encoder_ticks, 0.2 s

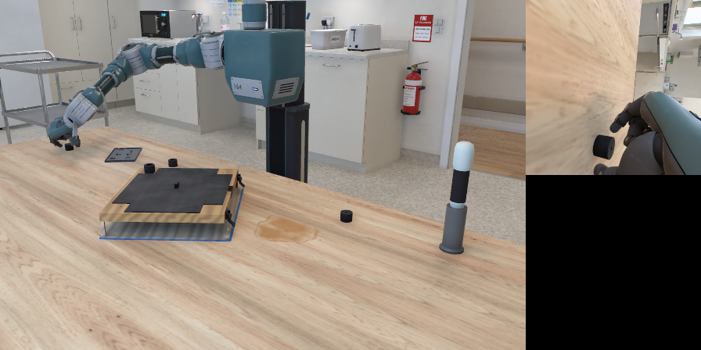R joints 75 72 -100 97 32 -95 63, 439 -536 22, -49 -51 -71, 72 -69 0, 27, tips 15 17 125, 16 76 126, 6 43 74, -10 40 66, -21 39 59. Torso joints 593. Base. Camera 1149 1107 472, -67 -66 -32, -70 71 -1
2903,2871,915,3152,2416,969,2768,27,15,17,125,16,76,126,6,43,74,-10,40,66,-21,39,59,593,0,0,2048

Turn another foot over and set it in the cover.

2893,2869,912,3146,2413,980,2776,27,15,17,125,16,76,126,6,43,74,-10,41,65,-21,40,59,593,0,0,2048
